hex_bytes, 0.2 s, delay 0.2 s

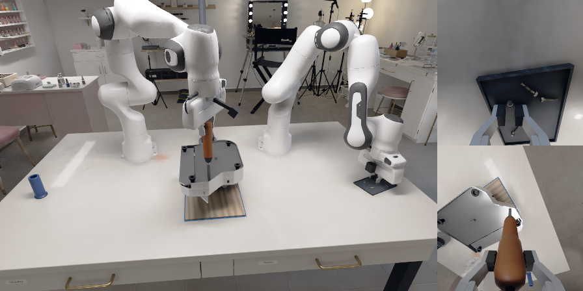R -42 335 743, 2 100 -1, -43 0 -90, 35. L 666 680 956, 0 100 0, 26 0 -96, 12. Camera 695, -1 47 88, 100 2 0

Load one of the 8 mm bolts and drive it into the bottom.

801800800800800800B08801800800800800800D99
